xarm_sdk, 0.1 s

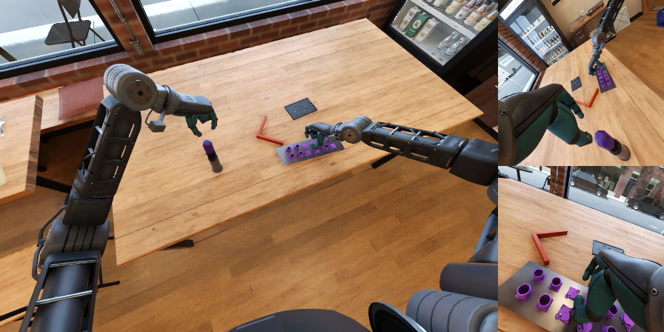R 552 -384 40, -6 26 -96, 100 5 -5, 20, tips 17 23 107, 17 71 108, 7 44 74, -10 40 66. L 563 33 267, 0 0 -100, -32 95 0, 20, tips 16 -22 127, 16 -69 127, 6 -44 70, -10 -40 62. Base. Head -15 66. Camera 218 -15 703, 40 -10 -91, -25 -97 0
right.set_servo_cartesian([551.7, -383.7, 40.5, -176.8, -15.1, 92.0])
right.set_gripper_position(173)
right.move_thumb(16.9, 22.8, 106.8)
right.move_index(16.7, 71.1, 107.8)
right.move_middle(6.6, 43.7, 74.0)
right.move_ring(-9.9, 40.2, 65.9)
left.set_servo_cartesian([563.1, 32.5, 266.7, -179.9, 0.1, -161.5])
left.set_gripper_position(173)
left.move_thumb(15.6, -22.1, 126.6)
left.move_index(16.4, -69.5, 127.1)
left.move_middle(6.5, -43.9, 70.4)
left.move_ring(-9.7, -40.5, 62.3)
base.move(0.0, 0.0, 0.0)
head.move(-14.7, 65.8)

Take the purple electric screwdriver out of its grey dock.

right.set_servo_cartesian([551.7, -383.6, 40.5, -176.8, -15.1, 92.0])
right.set_gripper_position(174)
right.move_thumb(16.1, 22.7, 106.8)
right.move_index(16.5, 71.1, 107.7)
right.move_middle(6.6, 43.7, 73.8)
right.move_ring(-9.9, 40.2, 65.8)
left.set_servo_cartesian([575.4, 50.0, 262.4, -179.9, 0.0, -164.8])
left.set_gripper_position(342)
left.move_thumb(14.7, -8.3, 123.9)
left.move_index(15.2, -85.0, 125.2)
left.move_middle(6.5, -43.8, 73.9)
left.move_ring(-9.7, -40.4, 65.7)
head.move(-14.6, 65.8)
